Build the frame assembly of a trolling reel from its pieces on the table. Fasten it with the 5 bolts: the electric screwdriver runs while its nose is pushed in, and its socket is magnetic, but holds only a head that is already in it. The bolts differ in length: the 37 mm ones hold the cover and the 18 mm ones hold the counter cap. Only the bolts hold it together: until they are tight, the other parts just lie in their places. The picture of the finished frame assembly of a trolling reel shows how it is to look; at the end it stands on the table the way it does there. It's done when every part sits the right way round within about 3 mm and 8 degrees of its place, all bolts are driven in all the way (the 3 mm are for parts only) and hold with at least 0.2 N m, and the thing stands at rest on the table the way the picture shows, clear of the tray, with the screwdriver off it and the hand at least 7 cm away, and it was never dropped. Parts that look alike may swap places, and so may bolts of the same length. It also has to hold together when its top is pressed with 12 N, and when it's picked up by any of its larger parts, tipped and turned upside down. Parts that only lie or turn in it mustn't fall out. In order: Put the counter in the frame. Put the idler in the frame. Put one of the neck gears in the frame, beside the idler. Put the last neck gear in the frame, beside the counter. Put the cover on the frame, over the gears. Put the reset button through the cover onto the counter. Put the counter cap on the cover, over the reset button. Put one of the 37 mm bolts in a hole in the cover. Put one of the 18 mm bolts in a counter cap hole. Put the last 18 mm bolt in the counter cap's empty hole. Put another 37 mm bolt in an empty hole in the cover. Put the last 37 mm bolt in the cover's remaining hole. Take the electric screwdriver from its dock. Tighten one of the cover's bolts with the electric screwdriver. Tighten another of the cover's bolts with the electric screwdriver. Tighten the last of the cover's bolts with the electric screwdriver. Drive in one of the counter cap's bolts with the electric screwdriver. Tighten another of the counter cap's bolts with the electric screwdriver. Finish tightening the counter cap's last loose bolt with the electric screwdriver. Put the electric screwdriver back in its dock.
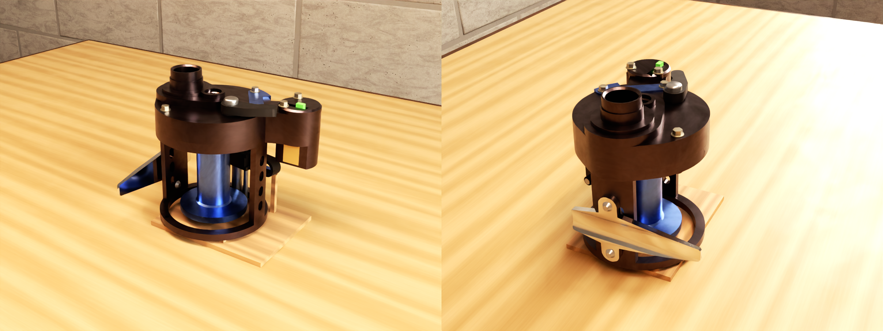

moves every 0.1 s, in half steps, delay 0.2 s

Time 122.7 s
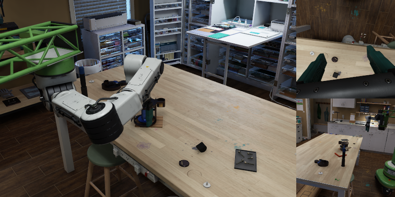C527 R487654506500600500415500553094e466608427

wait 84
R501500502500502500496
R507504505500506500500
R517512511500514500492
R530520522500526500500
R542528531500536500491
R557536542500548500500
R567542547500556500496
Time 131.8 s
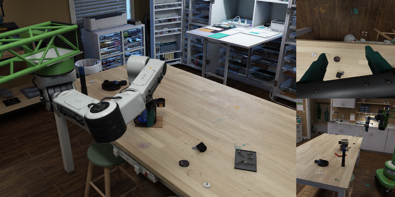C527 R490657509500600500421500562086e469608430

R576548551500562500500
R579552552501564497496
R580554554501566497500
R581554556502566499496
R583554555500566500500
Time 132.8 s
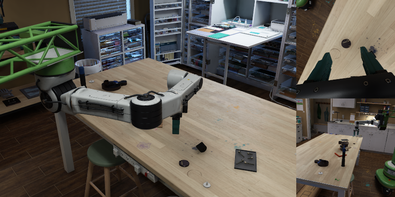C527 R529682535499600500519501598067e497617460

R580548554501566497500
R577548553499564498500
R570548548499556498500
R557548542501548497500
R542544531501536497500
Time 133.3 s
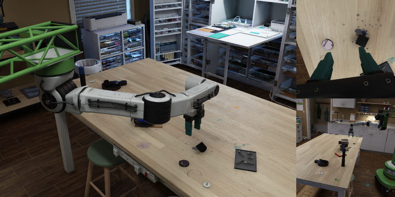C527 R550695549499600499571501571060e505625481

R529538520502524499500
R517530511502512499500
R506520503502506499500
R503510501
hold
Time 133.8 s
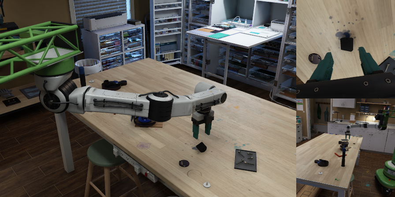C527 R560706556499600500588501547060e507632495

hold
hold
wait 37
R498500501497500499500
R498502501495500498500
R500504500491502496503
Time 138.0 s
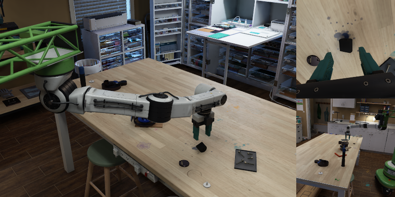C527 R560707556500600500588500547060e507633495

R502506499484504493500
R502510499476506490500
R501514497468506488500
R500516496463508486497
R501516497459508484500
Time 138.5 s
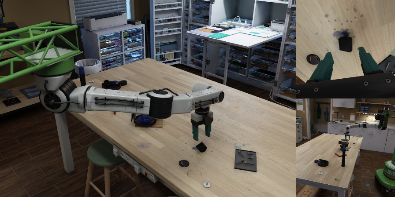C527 R560709556504599489590501544061e508631500

R501516497458508482500
R502516499460508481500
R501516497463508482500
R500516500468506483500
R500514500474504487500
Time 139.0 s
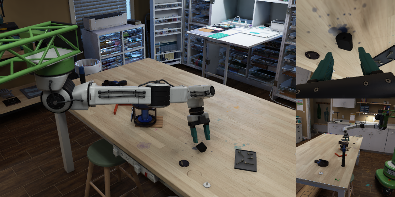C527 R561713555516588455593502537058e506631520

R500512500482502492500
R500510500488500495500
R500504500
hold
hold
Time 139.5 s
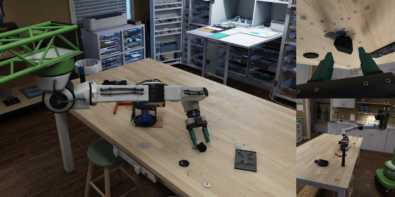C527 R561717555522574437594500534058e502637534

hold
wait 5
R500502500500502500493
R500508500
R499514503500500500500
R500520500
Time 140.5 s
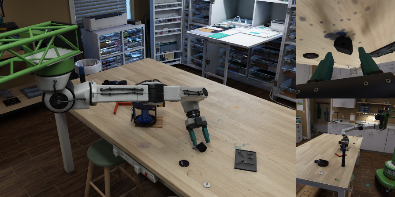C527 R561717555522574437594500533058e502637534

R500522500
R500520500
R501516502
R500510500
hold
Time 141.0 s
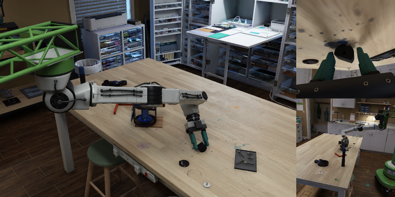C527 R561722556522574437594500533051e500641537

hold
hold
R500500500500500500492
hold
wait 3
R500498500500500500492
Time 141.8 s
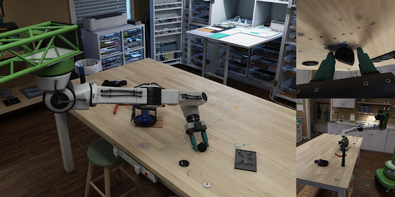C527 R561724556522574437594500533049e499642538

hold
R500498500500500500492
hold
hold
hold
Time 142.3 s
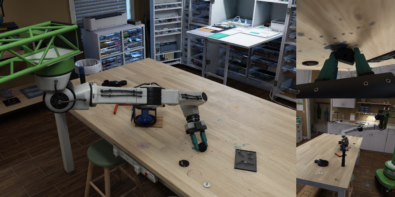C527 R561723556522574437594500533039e499642538

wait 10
R500496500503500501500
R498492501509500504500
R498488501520500507500
R498486501531500510500
R498488501537500514500
R499490503543500515500
R497494504544500517500
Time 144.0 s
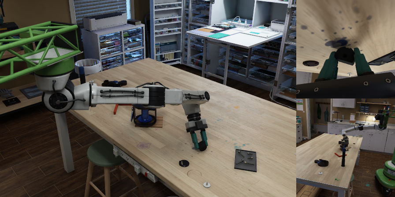C527 R561722556519582447594500534039e503638528

R497494504544500517500
R497496504545500516500
R497498504544500514500
R497498504544500514500
R497498504544500517500
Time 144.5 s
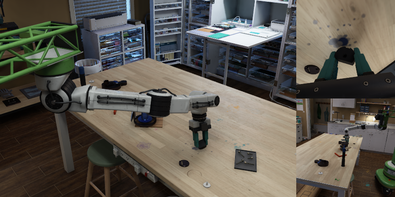C527 R560720557506598482594500534039e507637507

R499500503544502517500
R499502503544502514500
R499502503544500514500
R499500503544500514500
R498502505544500517500
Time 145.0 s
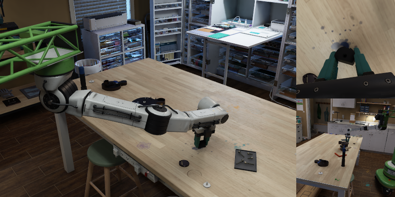C527 R560720558492597521594500533039e504645492

R497504504543500515500
R497508504543500515500
R499508503540500514500
R499508503534500511500
R497506504524500507500
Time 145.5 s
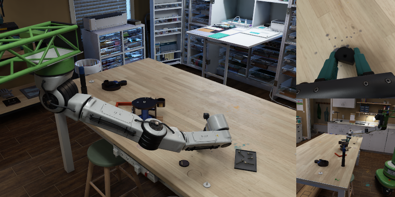C527 R559720559480580556594500534039e499658489

hold
R498500501504500503500
hold
hold
hold
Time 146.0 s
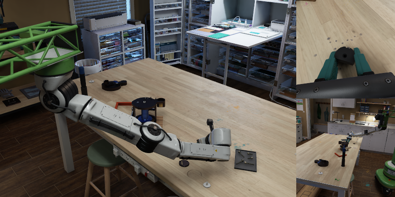C527 R559722560475567570594500534039e497663493

R500500500
R500502500
R500504500
R502504499
R502504499
R500500500
hold
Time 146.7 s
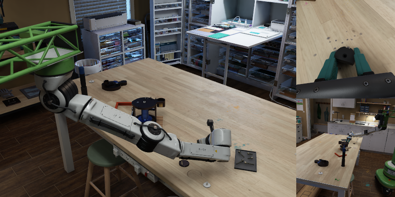C527 R559723559475567570594500534039e498663494

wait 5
R500500500500500500515
R500500500500500500513
hold
hold
hold
R500498500
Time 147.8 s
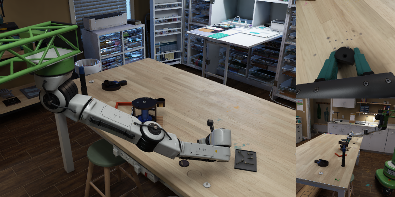C527 R559723559475567570594500534039e498663494

hold
R501494497
R503488496
R504476491
R504464486
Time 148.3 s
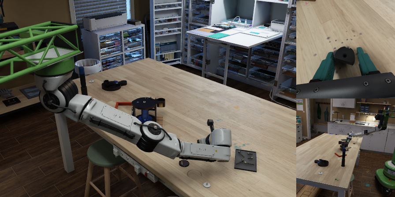C527 R559722559475567570594500534052e498663494

R505458484
R506460485
R504474491
hold
R499500498
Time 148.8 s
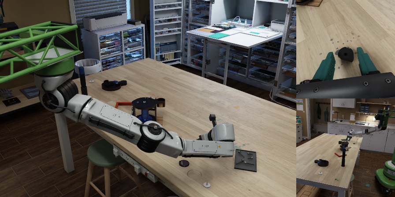C527 R561713556475567570594500533052e498660488

hold
hold
R500500500500500500503
R500500500498498496500
R498500501496496493500
R498500501493490488500
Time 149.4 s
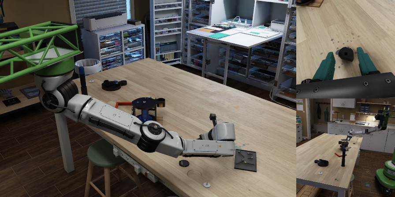C527 R561713556475567570594500534052e499659488

R499500503490484482494
R500500504486478475500
R498498505483472468500
R497498504479468466500
R497500504477464467500
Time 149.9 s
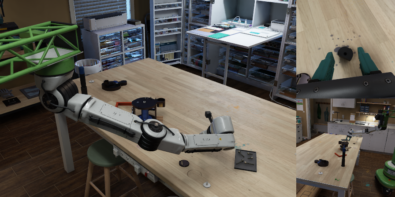C527 R561713556478577560588489546054e499657487

R498500505475462468500
R500500504474460469500
R500498504473460472500
R499498503473458476497
R498498505474458478500
